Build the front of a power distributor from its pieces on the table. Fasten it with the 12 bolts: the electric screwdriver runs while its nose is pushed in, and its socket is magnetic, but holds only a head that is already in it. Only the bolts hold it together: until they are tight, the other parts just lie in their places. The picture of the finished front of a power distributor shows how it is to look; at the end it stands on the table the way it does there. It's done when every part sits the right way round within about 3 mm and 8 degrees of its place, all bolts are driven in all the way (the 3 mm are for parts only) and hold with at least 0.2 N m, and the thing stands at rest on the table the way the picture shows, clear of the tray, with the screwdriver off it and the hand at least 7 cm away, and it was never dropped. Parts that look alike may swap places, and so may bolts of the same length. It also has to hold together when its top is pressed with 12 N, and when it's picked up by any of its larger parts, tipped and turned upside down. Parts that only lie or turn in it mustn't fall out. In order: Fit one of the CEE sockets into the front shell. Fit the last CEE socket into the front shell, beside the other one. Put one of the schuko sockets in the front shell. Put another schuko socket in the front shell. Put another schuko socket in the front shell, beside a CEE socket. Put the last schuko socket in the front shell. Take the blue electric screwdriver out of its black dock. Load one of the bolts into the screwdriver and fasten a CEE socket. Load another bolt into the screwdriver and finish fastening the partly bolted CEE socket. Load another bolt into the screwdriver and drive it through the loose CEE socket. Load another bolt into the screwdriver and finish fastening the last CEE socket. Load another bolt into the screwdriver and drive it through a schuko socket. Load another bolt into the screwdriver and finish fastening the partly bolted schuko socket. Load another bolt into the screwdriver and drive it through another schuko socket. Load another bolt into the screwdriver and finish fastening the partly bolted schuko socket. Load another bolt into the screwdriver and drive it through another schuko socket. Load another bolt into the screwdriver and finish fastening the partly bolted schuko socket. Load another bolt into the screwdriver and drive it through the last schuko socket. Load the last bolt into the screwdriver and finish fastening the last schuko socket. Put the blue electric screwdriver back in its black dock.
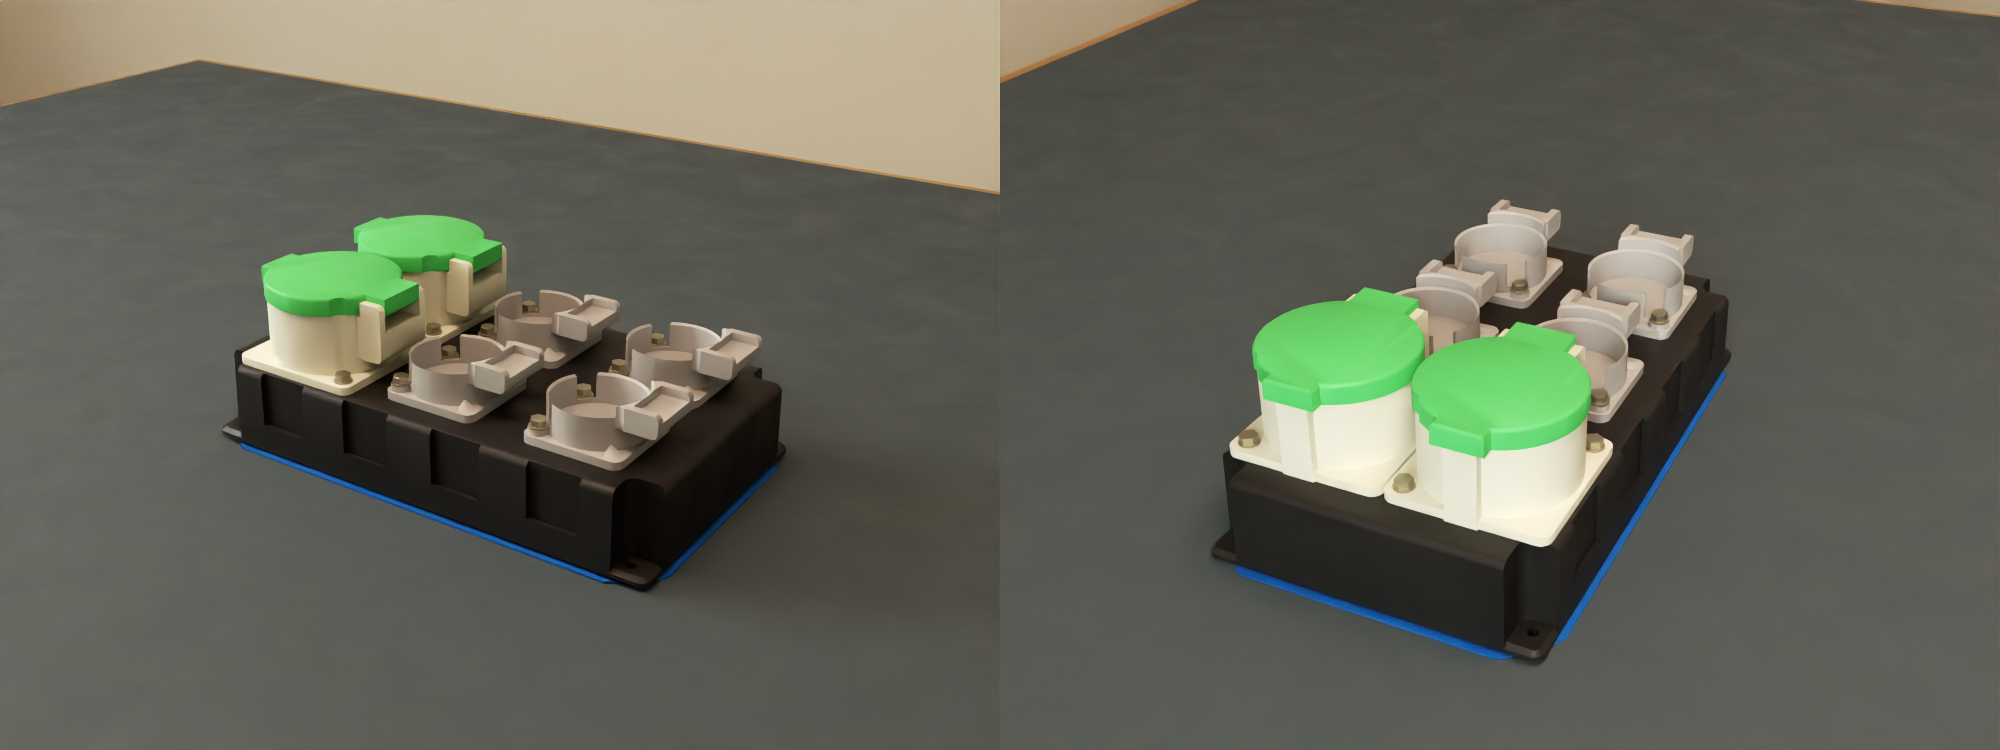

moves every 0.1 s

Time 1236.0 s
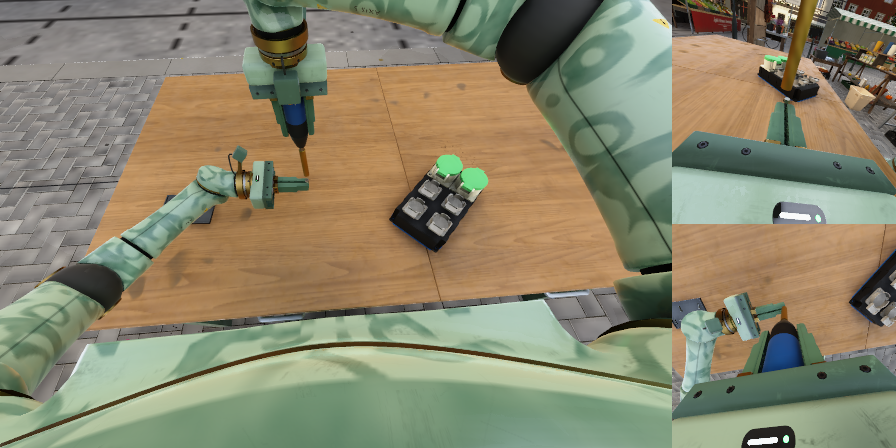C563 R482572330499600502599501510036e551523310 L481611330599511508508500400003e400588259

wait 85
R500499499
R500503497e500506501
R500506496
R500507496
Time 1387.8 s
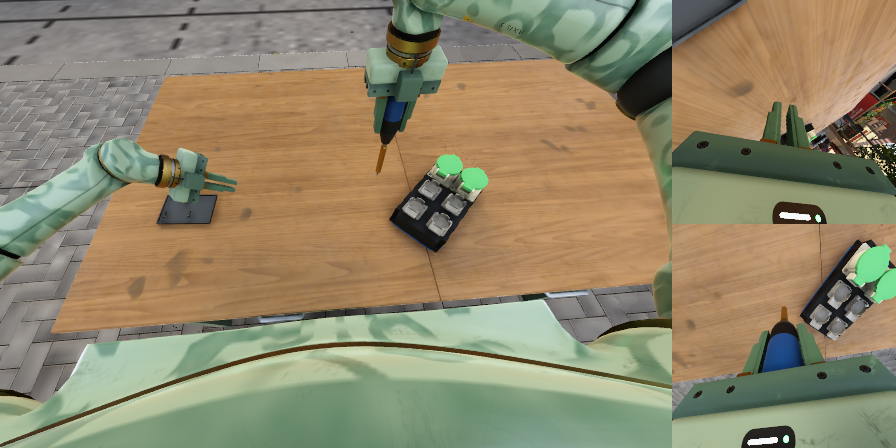C563 R525575336499600502599501510036e590531305 L432618333562572530535440572009e374565250

R527499505 L477503500474472504500
R527500503 L477504500475472504500
R527501502 L477504499475472504500
R526501503 L477504499475472503500
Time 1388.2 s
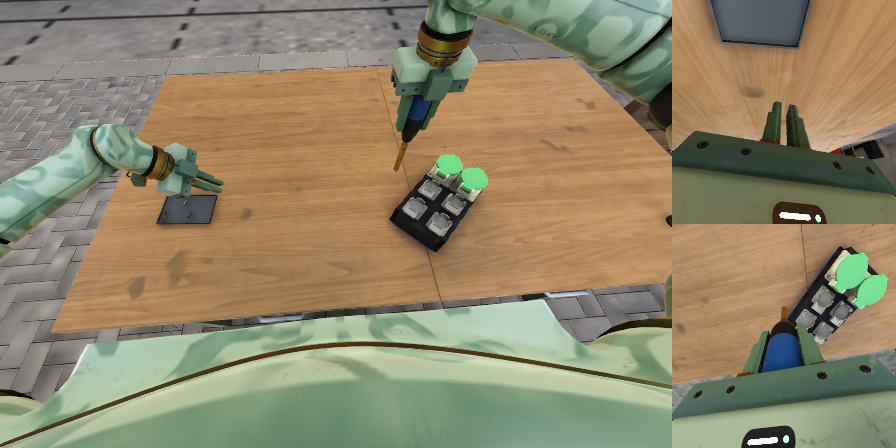C563 R537576338499600502600501510036e598532301 L423619333546586523502473596009e374561254

R526501504 L476503499476471503500
R526502505 L475504500478470504500
R526503504 L476503500480469505500
R526502504 L476503500482467506500
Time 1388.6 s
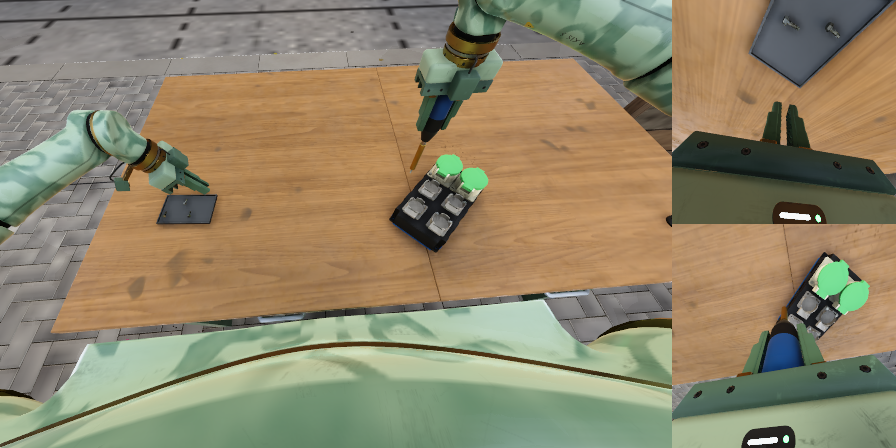C563 R549577340499600501599501510036e604533297 L411621334533594511455506589009e376559258

R526501504 L477502500485466506500
R525501505 L477502501488466507500
R524503505 L477502501490465508500
R521505505e508509493 L477502501491465509500
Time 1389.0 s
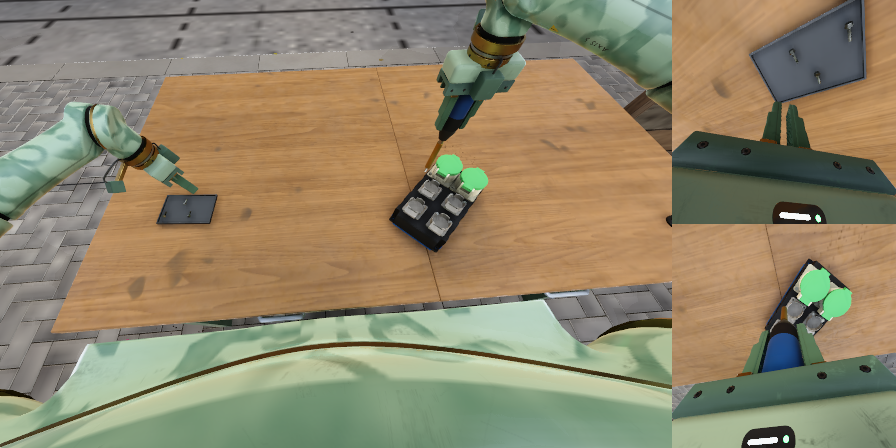C563 R558578342499600502599501510036e610535292 L403622335520598507420512559009e376558260

R517506503 L477503500492465510500
R513507501 L478504500492465510500
R509507500 L480506500493468509500
R505507500 L483510500495474507500
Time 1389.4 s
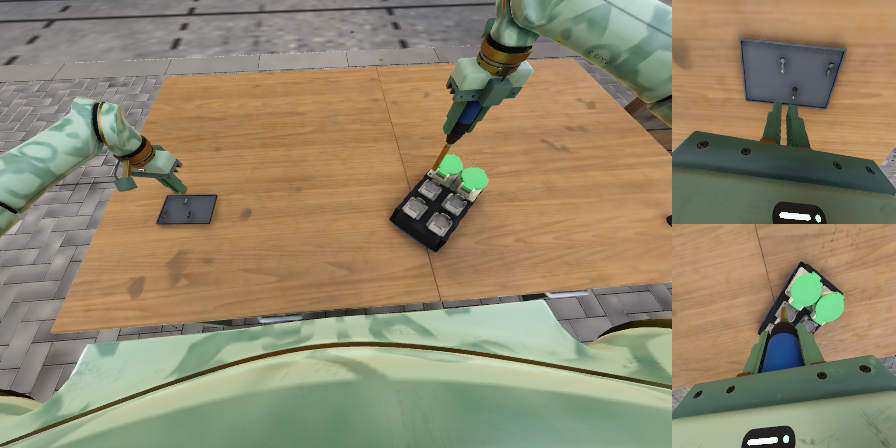C563 R564582343499600501599501510036e612538290 L392624336503600501400503508009e378557263

R502505500 L488512500497483505500
R500503499 L493511500498492503500
L498506500499497501500
hold
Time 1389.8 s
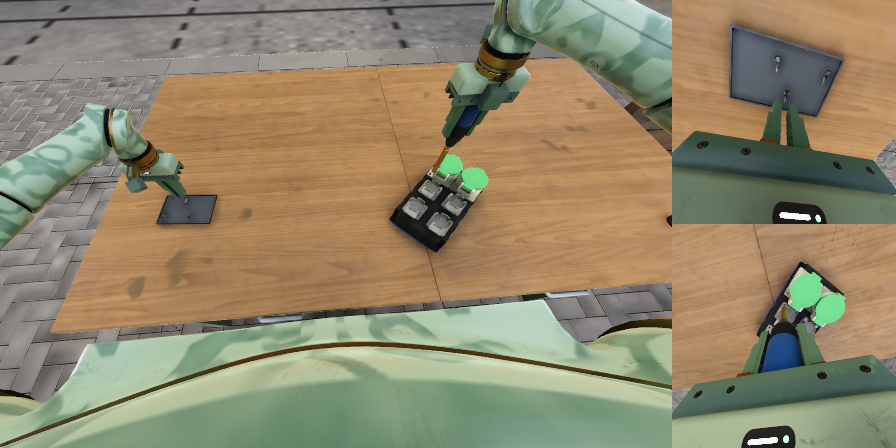C563 R564584343499600502600501510036e612539290 L390628336500600499400500496009e380559265

hold
hold
L500500499
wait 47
R500501499
R500505499
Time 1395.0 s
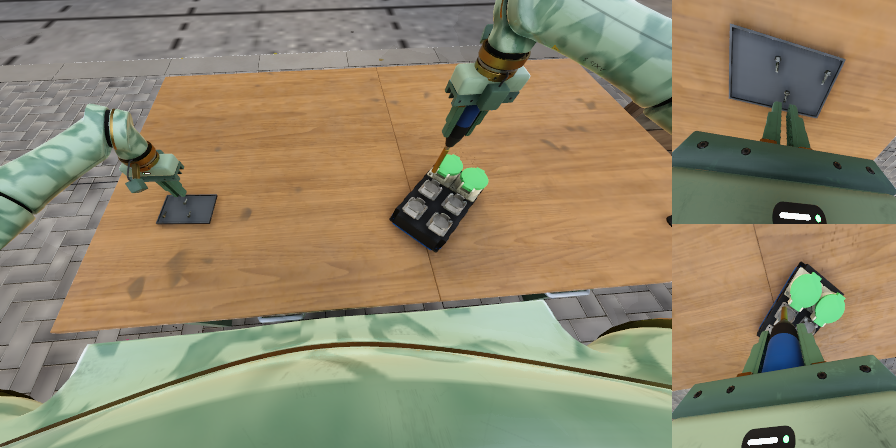C563 R564584343499600502600501510036e612539290 L390628336500600499400500496009e380559265

R500508499
R500509499
R500508499
R500506499
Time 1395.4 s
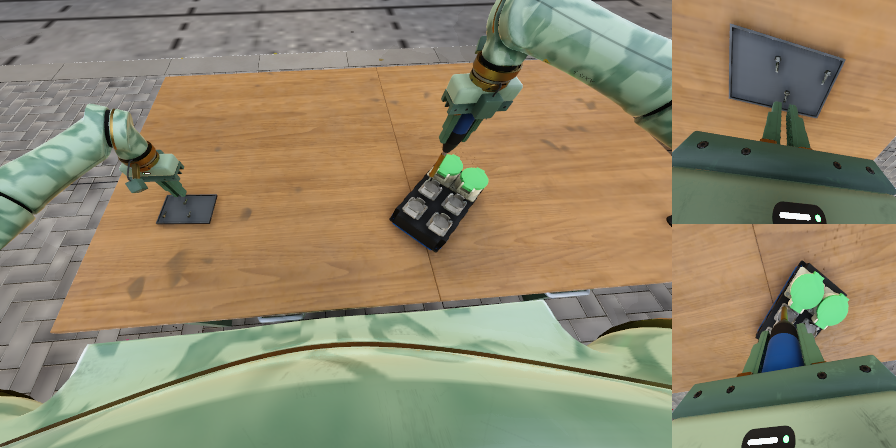C563 R564588343499600502600501510036e612541289 L390628336500600499400500496009e380559265

R500503499
R500502499
R500502499
R500502499
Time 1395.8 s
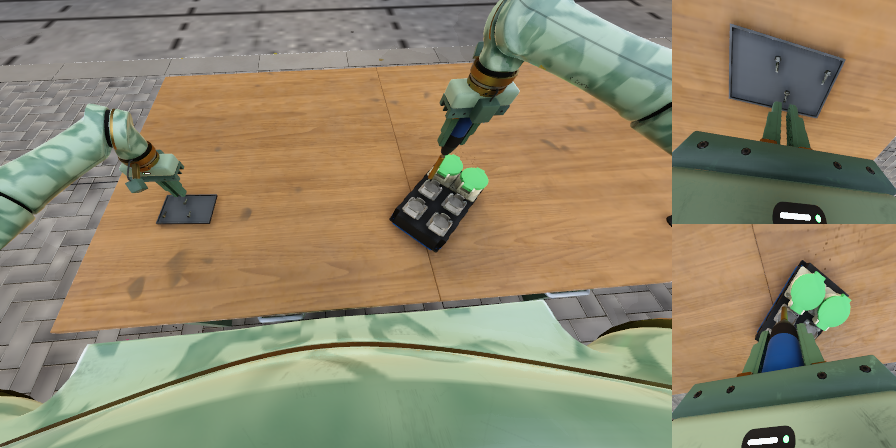C563 R564590343499600502600501510036e613542289 L390628336500600499400500496009e380559265

R500502499
R500501499
hold
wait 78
R500500499
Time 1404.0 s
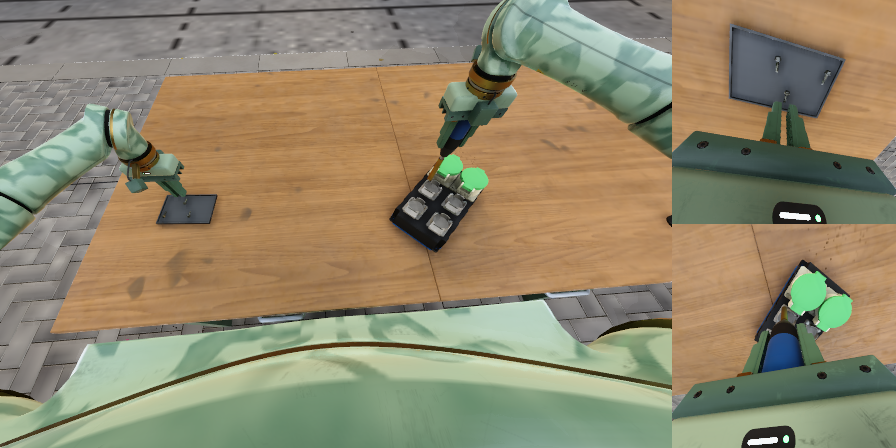C563 R564591343499600502600501510036e613543289 L390628336500600499400500496009e380559265

R500503499
R500505499
R500506499
R500507499
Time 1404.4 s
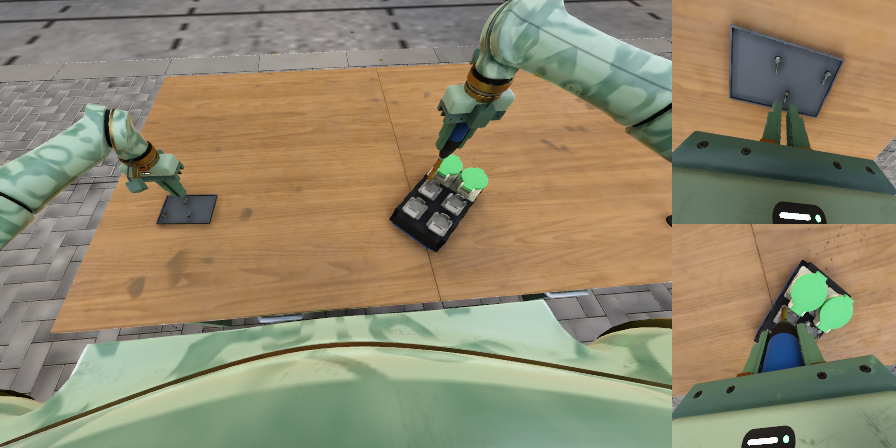C563 R564593343499600502600501510036e613544289 L390628336500600499400500496009e380559265

hold
hold
hold
L500499500
